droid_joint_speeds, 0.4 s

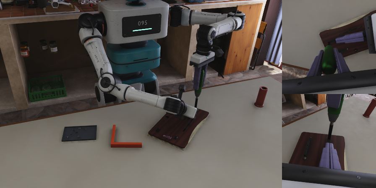R joints 49 -1 -50 54 -91 83 -85, 425 143 43, -41 71 -57, 86 50 0, 0. L joints 93 48 -89 118 -87 92 90, 395 186 163, 0 0 -100, 34 -94 0, 32. Torso joints 336. Base. Camera 1269 -531 774, -77 37 -52, 42 91 2

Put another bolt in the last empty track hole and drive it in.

[0.00, 0.00, 0.00, -0.01, 0.00, 0.00, 0.00, 0.96, 0.03, 0.00, 0.02, -0.01, 0.04, 0.03, 0.00, 1.00, 0.000, 0.000, 0.000, 0.000]
